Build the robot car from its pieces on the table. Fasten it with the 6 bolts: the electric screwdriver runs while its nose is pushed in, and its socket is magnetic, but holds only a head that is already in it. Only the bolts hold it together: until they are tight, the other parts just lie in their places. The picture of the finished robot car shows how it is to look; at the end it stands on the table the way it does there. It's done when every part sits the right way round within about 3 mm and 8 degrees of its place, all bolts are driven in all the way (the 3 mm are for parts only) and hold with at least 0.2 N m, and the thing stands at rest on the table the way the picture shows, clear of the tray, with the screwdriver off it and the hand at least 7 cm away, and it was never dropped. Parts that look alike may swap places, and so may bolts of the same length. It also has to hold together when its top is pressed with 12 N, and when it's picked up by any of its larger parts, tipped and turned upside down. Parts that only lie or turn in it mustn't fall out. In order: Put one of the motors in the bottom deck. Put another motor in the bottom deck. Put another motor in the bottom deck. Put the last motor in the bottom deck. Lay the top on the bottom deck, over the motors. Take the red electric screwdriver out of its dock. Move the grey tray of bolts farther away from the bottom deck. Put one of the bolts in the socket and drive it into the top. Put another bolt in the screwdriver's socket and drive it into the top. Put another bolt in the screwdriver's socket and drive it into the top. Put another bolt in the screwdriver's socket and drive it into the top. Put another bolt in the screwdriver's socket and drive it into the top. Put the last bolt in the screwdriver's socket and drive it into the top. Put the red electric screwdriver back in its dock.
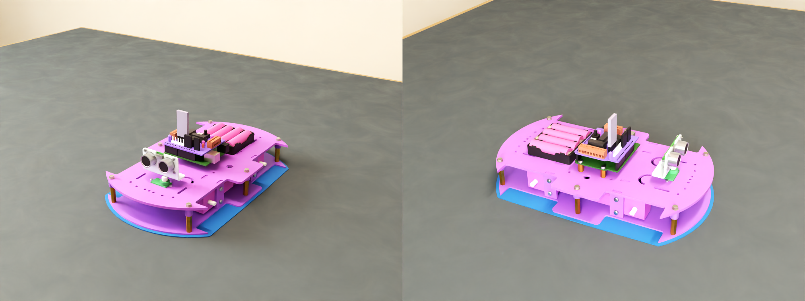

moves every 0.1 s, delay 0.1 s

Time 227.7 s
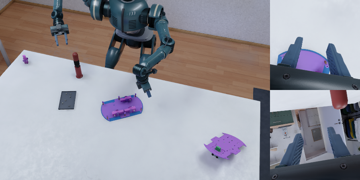C548 R390778604521543412597503525046e382720719 L524818538525596510533501406046e554773595

B504537500
B504535500
B504534500
B504532500
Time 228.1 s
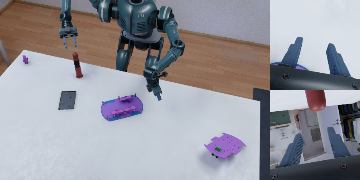C548 R404778598521543412597503525046e397720712 L538818532525596510533501406046e569773589

B504530500
B503529500
B503527500
B503525500
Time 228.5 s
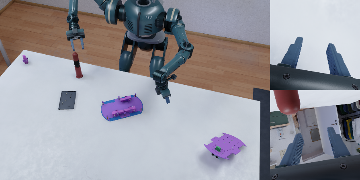C548 R416778593521543412597503525046e409720707 L550818527525596510533501406046e581773584

B503522500
B502520500
B502518500
R500500500 B502516500
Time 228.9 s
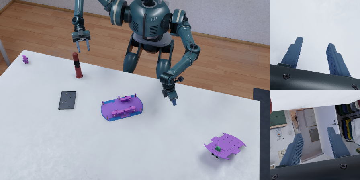C548 R425778589521543412597503525046e418720703 L559818523525596510533501406046e590773580

B502513500
B501510500
B501508500
B500505500
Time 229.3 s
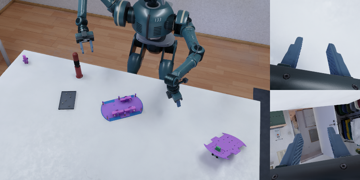C548 R430778586521543412597503525046e423720701 L565818520525596510533501406046e595773577

B500503500
hold
hold
hold
